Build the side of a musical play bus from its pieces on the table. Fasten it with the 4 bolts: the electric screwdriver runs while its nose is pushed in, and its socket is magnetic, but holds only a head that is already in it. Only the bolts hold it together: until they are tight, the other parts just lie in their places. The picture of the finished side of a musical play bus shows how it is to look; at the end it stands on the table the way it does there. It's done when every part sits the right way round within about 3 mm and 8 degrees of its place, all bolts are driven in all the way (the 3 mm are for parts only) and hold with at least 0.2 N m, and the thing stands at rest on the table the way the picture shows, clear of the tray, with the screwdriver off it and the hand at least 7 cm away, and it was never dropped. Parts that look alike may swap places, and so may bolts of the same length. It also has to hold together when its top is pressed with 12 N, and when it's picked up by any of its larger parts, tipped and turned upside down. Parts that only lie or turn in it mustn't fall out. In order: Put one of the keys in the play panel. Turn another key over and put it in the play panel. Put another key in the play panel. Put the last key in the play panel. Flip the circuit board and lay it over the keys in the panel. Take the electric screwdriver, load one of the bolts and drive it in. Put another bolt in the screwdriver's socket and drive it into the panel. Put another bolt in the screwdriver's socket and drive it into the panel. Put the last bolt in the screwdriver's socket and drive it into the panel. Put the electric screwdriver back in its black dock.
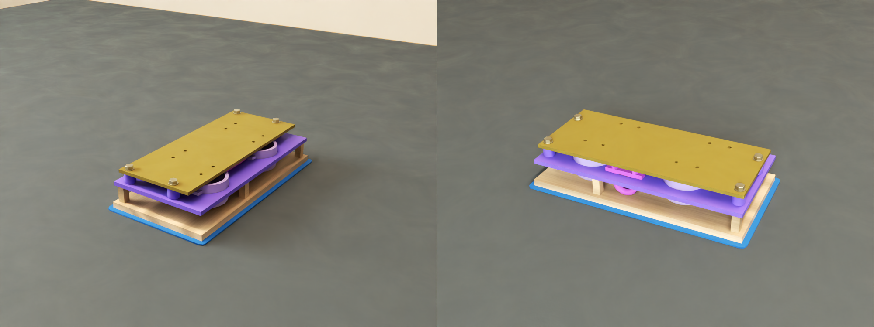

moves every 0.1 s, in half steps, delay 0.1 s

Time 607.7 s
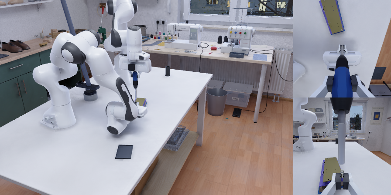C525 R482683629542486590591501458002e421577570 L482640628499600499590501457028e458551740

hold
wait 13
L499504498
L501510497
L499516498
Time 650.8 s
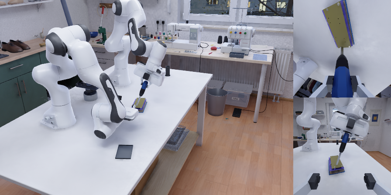C525 R470672603542486590591501457079e408568567 L494663647463592492585531457028e467552742

L477482483505500459500
L478486485506500462500
L482492487506502469500
L489498492503502480500
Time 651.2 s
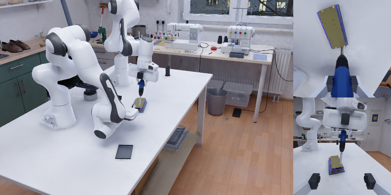C525 R470672603542486590591500457079e408568567 L490660644489599496590508458028e461550744

L496502497
L499502498
hold
hold
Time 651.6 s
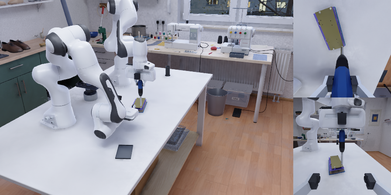C525 R470672603542486590591501457079e408568567 L489660643498600497590501457028e460550743

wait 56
L500500500
L500502500
L501506502
L501508502
L501510502
